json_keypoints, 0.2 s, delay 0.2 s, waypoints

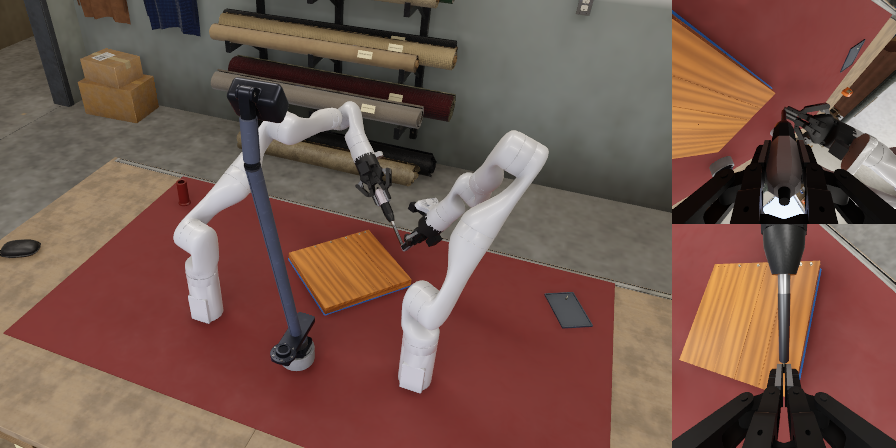R 448 -185 898, 4 54 -84, 85 -47 -26, 2. L 546 -58 987, -52 -62 -59, 26 -77 58, 29. Camera -997 -499 2074, 74 29 -60, 37 -93 1
{"right": {"points": [443.5, -250.2, 998.2, 439.1, -180.0, 900.4, 457.5, -190.1, 894.7]}, "left": {"points": [608.5, 17.0, 1057.4, 552.8, -76.2, 1000.9, 540.2, -38.8, 972.5]}}

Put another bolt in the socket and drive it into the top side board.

{"right": {"points": [443.2, -249.8, 998.0, 434.7, -176.9, 901.8, 461.8, -191.7, 893.5]}, "left": {"points": [608.2, 16.7, 1057.7, 550.9, -71.3, 997.1, 541.9, -44.5, 976.7]}}
